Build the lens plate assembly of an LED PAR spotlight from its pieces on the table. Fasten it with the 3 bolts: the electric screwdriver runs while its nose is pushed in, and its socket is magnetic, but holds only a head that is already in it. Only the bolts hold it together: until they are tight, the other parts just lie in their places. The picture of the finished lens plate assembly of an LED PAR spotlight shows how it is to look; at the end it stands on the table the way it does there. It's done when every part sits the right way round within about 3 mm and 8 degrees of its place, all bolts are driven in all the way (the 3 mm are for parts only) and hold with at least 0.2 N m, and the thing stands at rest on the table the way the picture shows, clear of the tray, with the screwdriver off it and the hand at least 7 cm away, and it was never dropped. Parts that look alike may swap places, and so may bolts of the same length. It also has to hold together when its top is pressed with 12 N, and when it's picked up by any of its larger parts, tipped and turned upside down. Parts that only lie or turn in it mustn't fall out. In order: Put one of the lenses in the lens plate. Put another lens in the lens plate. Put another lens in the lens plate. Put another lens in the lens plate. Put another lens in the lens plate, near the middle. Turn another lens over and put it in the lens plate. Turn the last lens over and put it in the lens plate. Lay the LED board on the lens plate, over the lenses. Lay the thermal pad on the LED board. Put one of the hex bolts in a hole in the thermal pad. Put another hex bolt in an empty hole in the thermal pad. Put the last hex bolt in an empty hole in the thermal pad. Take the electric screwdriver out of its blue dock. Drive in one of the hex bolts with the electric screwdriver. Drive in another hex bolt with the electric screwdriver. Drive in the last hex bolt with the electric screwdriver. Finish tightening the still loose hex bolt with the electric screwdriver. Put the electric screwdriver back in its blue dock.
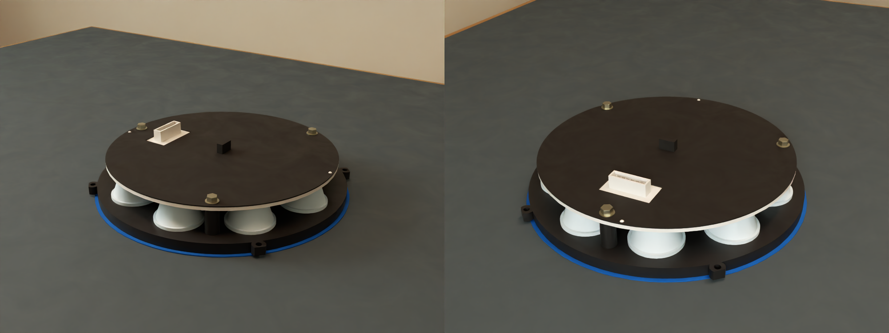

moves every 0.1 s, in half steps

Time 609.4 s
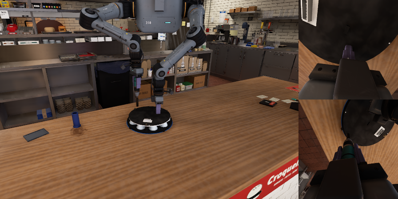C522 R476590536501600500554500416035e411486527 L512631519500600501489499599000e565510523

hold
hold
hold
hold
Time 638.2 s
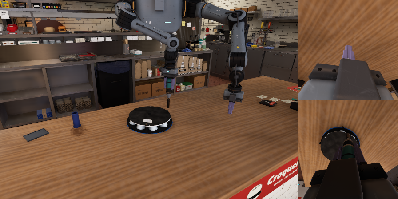C522 R529590528500600501587500451035e465487518 L611609476499600500412499547000e623489530

R495502485
R489506474
R489506476
R495504487
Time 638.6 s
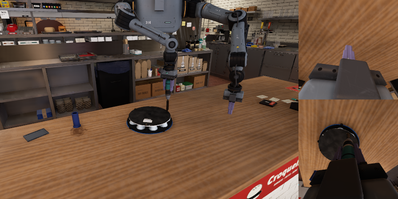C522 R527591524500600501587500451035e464487517 L611609476499600500412499547000e623489530

R498502496
R500502497
hold
R500500500
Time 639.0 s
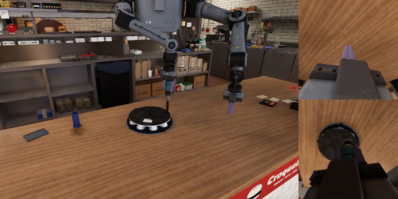C522 R527592524500600501587501451035e464487518 L611609476499600500412499547000e623489530

R500500503
R500502503
hold
R499502501
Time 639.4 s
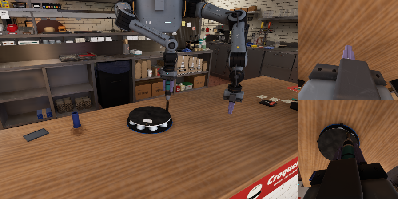C522 R527592524500600501587501451035e464487518 L611609476499600500412499547000e623489530

hold
R497504503
hold
R497502503
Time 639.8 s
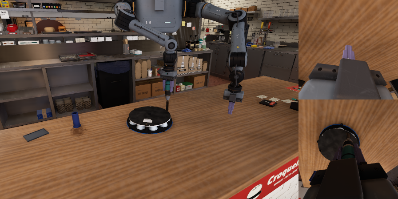C522 R527592524501600501587500451035e463488518 L611609476499600500412499547000e623489530

R499502504
hold
R497502503
hold
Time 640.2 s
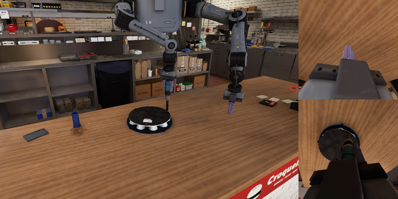C522 R527592525501600501587500451035e463488518 L611609476499600500412499547000e623489530

R497502503500500500500
R499504501
hold
R500504500
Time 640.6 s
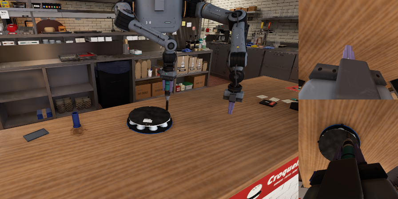C522 R527593525501600501587500451035e463488518 L611609476499600500412499547000e623489530

hold
R499504499
hold
R500506500
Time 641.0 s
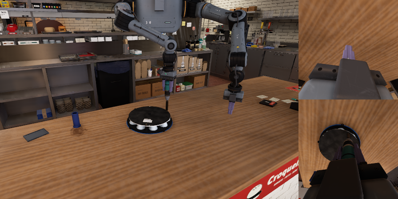C522 R527593525501600502587500451035e463488518 L611609476499600500412499547000e623489530

hold
hold
hold
R497506500
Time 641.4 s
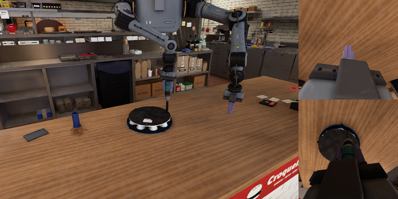C522 R527594525501600501587500451035e463488518 L611609476499600500412499547000e623489530

R500508500
R500506500
R500508500
R499508501
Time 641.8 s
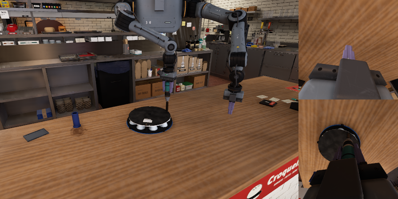C522 R527594525501600502587500451035e463489518 L611609476499600500412499547000e623489530

hold
R500506500
hold
hold
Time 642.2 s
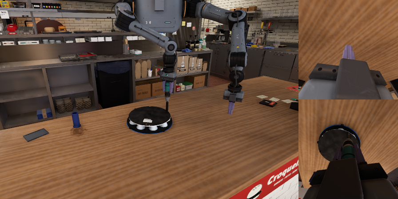C522 R527595525500600502587500451035e464489518 L611609476499600500412499547000e623489530

hold
R499506501
hold
R499508501
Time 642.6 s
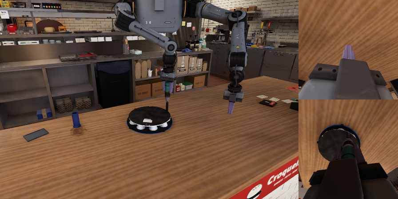C522 R527595525501600501587500451035e463489518 L611609476499600500412499547000e623489530

hold
hold
R500508500
hold
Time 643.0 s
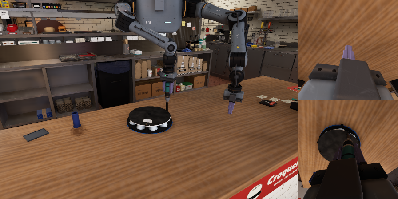C522 R527595525500600502587500451035e464489518 L611609476499600500412499547000e623489530

hold
R497508500
hold
hold
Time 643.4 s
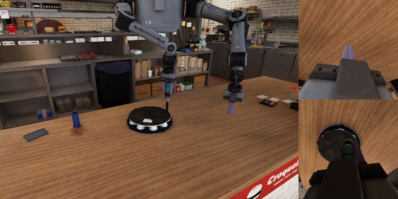C522 R527596525501600502587500451035e464490518 L611609476499600500412499547000e623489530

R500508500
hold
hold
hold
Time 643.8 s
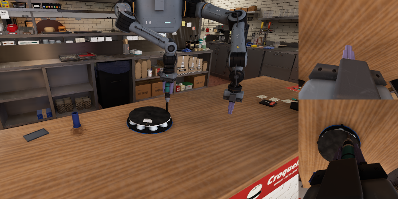C522 R527596525500600501587501451035e464490518 L611609476499600500412499547000e623489530

hold
R497506500
hold
hold
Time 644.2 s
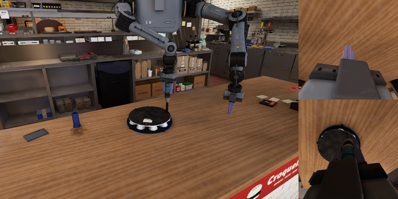C522 R527596525501600501587500451035e464490518 L611609476499600500412499547000e623489530

Re479548514
R499508499
hold
R499506499
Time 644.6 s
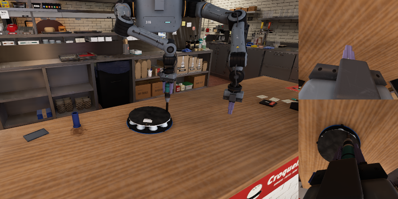C522 R527596525501600502587500451036e461496520 L611609476499600500412499547000e623489530

hold
R499508501
hold
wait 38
R499502501
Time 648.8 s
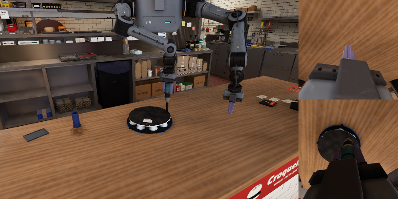C522 R527596525500600501587500451036e461496520 L611609476499600500412499547000e623489530

R499492501
R500482500
R500476500
R497460500
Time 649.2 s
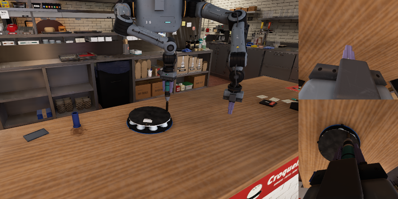C522 R527594525501600501587500451036e460494519 L611609476499600500412499547000e623489530

R492448500e490460488
R463456505500508500500e469452483
R430476509500520500500
R404492516501526501500e412488498
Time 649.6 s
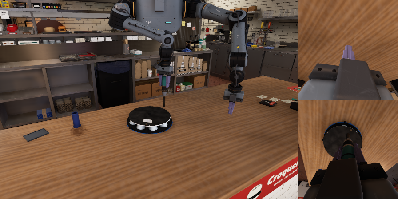C522 R519585526501600501583500445036e452487517 L611609476499600500412499547000e624489530

R400496517501526501500
R400498515500526500500
R397500515500528500500
R395498515500528500500
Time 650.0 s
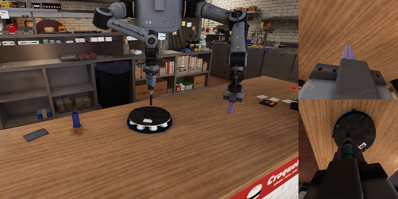C522 R497585530501600501570500429036e430486519 L611609476499600500412499547000e623489530

R396496516501526501500e398486534
R409502517501524501500
R427514518500522500500
R458522519500514500500
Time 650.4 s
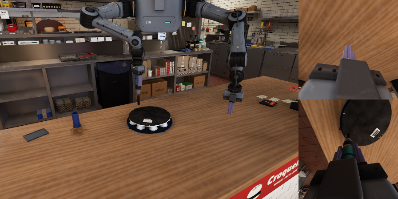C522 R477586533501600501556500417036e410485528 L611609476499600500412499547000e623489530

R489524515500506500500e488526513
R505518507
hold
hold
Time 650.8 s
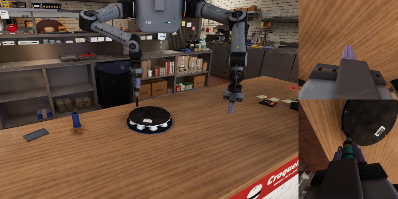C522 R476590535501600501553500415036e409489529 L611609476499600500412499547000e623489530

hold
hold
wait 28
R494500495
R485506489
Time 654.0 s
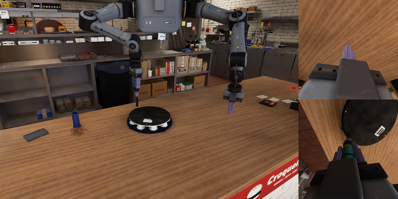C522 R475590535501600501553500416036e409489530 L611609476499600500412499547000e623489530

R483506489
R485504492
R494504495
R497504497
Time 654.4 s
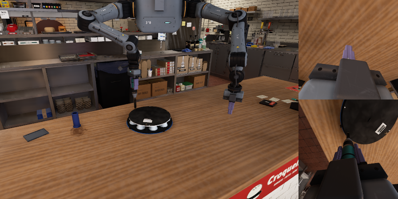C522 R472592533501600501553500415036e406489531 L611609476499600500412499547000e623489530

R500502500
R500502500
R499502499
R497502500
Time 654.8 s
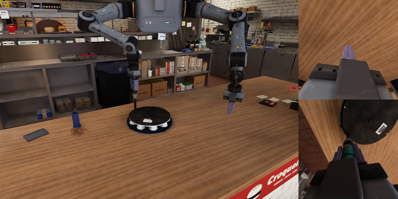C522 R472593533501600501553500415036e406489531 L611609476499600500412499547000e623489530

R500502500
R504500498
R504498498
R504498501
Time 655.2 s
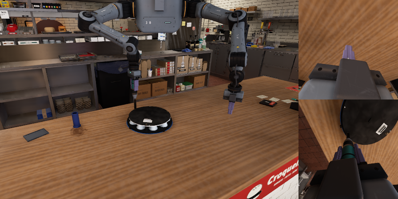C522 R473593533501600501553500415036e407490531 L611609476499600500412499547000e623489530

R502498504
R500500506
R496500502
R494500500
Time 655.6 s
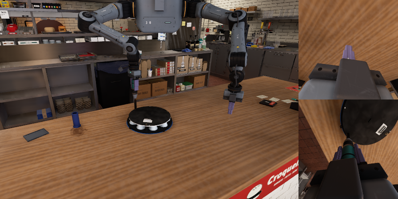C522 R473593534501600500553500415036e406490531 L611609476499600500412499547000e623489530

hold
R498502496
R501502496
R503502497
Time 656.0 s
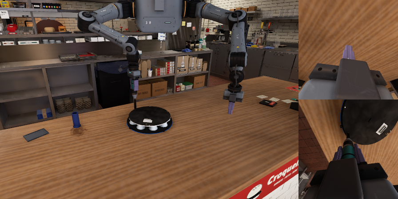C522 R472593533501600501553500415036e406490531 L611609476499600500412499547000e623489530

R506502500
R504502501
R503502503
R500502503
